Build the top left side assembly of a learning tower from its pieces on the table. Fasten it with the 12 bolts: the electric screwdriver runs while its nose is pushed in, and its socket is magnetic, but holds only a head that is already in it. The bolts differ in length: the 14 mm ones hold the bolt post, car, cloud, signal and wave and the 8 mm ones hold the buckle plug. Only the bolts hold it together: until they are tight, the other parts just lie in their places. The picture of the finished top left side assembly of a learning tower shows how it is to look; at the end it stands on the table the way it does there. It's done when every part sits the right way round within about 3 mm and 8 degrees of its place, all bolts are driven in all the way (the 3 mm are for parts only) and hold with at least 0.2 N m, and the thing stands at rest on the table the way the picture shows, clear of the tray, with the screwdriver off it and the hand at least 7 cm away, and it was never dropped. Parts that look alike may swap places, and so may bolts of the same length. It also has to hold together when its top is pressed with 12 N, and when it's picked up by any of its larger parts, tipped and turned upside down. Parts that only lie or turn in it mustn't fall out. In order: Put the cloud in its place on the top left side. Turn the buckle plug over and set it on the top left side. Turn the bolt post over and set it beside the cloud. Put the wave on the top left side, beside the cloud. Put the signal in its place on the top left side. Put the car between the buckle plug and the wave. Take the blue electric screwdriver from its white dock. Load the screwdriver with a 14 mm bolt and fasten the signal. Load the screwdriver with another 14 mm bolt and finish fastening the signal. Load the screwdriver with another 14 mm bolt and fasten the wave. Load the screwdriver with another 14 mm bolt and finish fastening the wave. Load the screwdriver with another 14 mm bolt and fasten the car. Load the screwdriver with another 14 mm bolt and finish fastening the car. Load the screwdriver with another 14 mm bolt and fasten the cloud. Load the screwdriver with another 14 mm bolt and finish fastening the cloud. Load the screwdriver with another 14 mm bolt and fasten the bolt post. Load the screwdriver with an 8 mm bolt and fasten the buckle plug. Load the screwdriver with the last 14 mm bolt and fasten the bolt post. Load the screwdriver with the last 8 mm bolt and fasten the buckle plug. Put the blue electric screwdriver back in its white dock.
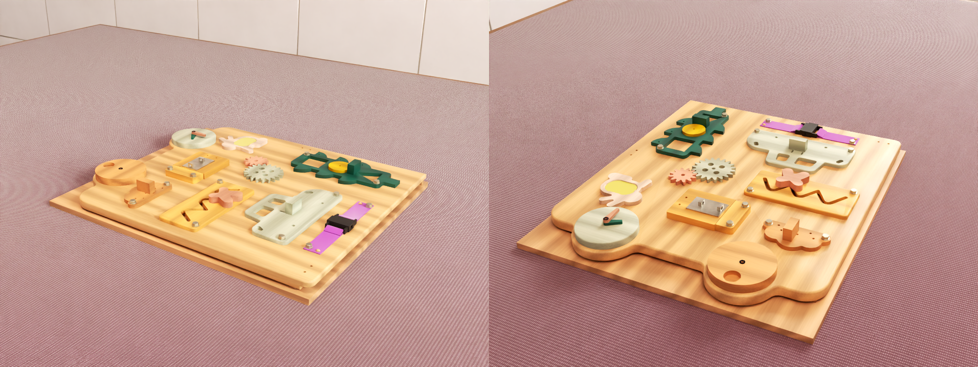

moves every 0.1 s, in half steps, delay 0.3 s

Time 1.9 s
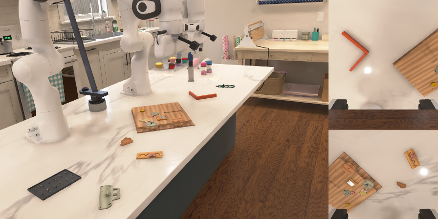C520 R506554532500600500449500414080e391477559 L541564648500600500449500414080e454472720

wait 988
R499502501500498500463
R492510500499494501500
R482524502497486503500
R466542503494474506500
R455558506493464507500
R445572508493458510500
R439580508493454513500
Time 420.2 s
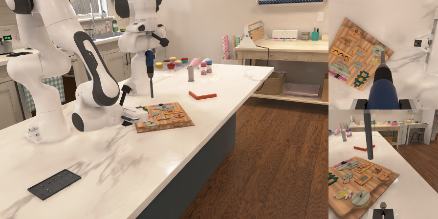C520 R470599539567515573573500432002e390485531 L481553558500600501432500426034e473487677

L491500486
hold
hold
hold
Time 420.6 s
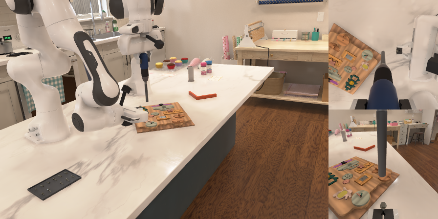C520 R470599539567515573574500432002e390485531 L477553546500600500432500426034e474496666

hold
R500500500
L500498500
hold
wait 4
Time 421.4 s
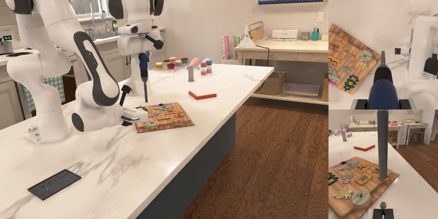C520 R470599538567515573574500432002e390485531 L476553546500600500432500426034e474496666

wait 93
L500498500500504500500
L500498500500508500500
L500498500500516500500
L500498500500526500500
L500498500500530500500
L500498500500532500500
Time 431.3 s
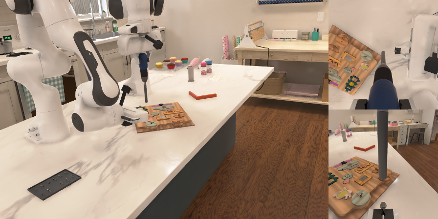C520 R470599538567515573574500432002e390485531 L476553546500600500430500428034e474496666

L500498500500528500500
L500498500500518500500
L500498500500510500500
hold
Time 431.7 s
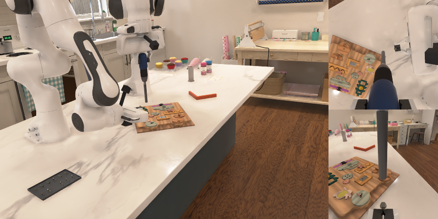C520 R470599538567515573574500432002e390485531 L476553546500600500416500445034e475497666

hold
hold
hold
hold
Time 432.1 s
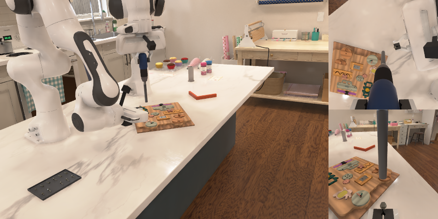C520 R470599538567515573574500432002e390485531 L476553546500600500411500453034e475497666

hold
hold
hold
hold
L500498500500502500500
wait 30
R501500501
R507500507
R514500517
R522500524
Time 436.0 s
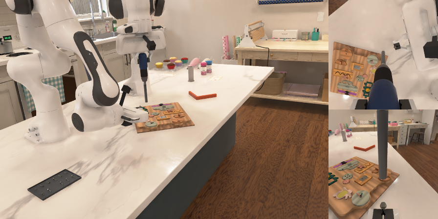C520 R470599538567515573574500432002e390485531 L476553546500600500411500454034e475497666

R524500527
R522498524
R514498517
R507498510
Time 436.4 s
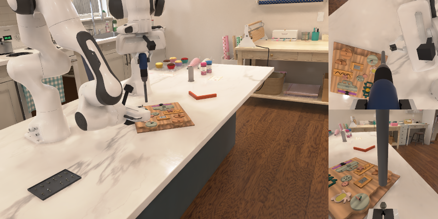C520 R473599541567515573574500432002e392485532 L476553546500600500411500454034e475497666

R504496504
R501494501
hold
R500498500
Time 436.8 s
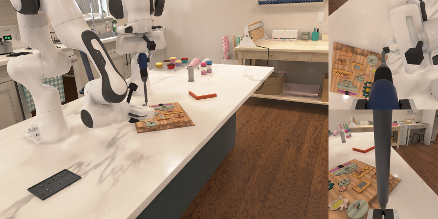C520 R476599545567515573574500432002e393485533 L476553546500600500411500454034e475497666

R500498500
R500496500
R500496500500496500500
R500496500500490500500
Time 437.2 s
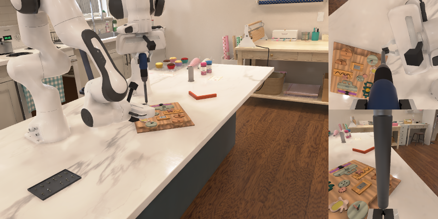C520 R476598546567515573574500432002e393484534 L476553546500600500411500454034e475497666

hold
R500498500499512499500 L500498500499500501500
R500498500499522499500
R500498500500508500500
